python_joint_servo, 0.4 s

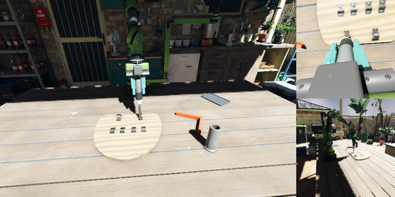R joints 1 3 4 119 -15 57 -16, 353 22 169, 16 1 -99, 7 -100 0, 32. Camera 906 29 422, -88 5 -47, 7 100 -2
arm.servo_j([0.017, 0.044, 0.077, 2.083, -0.265, 0.999, -0.275])
arm.gripper.move(0.032)

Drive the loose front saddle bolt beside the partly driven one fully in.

arm.servo_j([0.018, 0.052, 0.077, 2.069, -0.269, 1.014, -0.281])
arm.gripper.move(0.000)
